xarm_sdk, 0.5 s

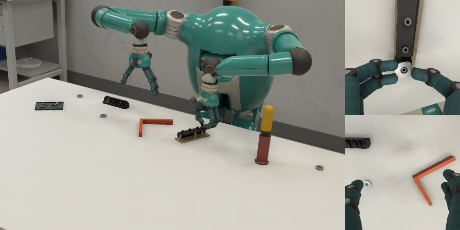R 435 -219 128, 0 0 -100, 0 100 0, 126, tips 0 -75 146, 12 74 147, -12 74 147. L 455 78 40, -1 -4 -100, -48 -87 4, 18, tips 0 21 130, 12 -15 131, -12 -14 131. Base. Camera 2035 654 772, -84 -38 -38, -43 90 5
right.set_servo_cartesian([435.4, -218.7, 127.8, -179.9, 0.1, -179.9])
right.set_gripper_position(850)
right.move_thumb(0.0, -74.9, 145.6)
right.move_index(11.5, 73.6, 146.7)
right.move_middle(-11.5, 73.6, 146.7)
left.set_servo_cartesian([454.7, 77.7, 40.4, 177.7, -0.8, -29.0])
left.set_gripper_position(123)
left.move_thumb(0.0, 21.0, 130.3)
left.move_index(11.5, -14.6, 131.4)
left.move_middle(-11.5, -14.1, 131.2)
base.move(0.0, 0.0, 0.0)

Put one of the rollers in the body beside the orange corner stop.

right.set_servo_cartesian([435.5, -218.7, 127.8, -179.9, 0.2, -180.0])
left.set_servo_cartesian([454.2, 76.6, 36.8, 175.8, -0.8, -28.9])
left.set_gripper_position(103)
left.move_thumb(0.0, 18.9, 128.1)
left.move_index(11.5, -13.7, 131.0)
left.move_middle(-11.5, -13.1, 130.8)
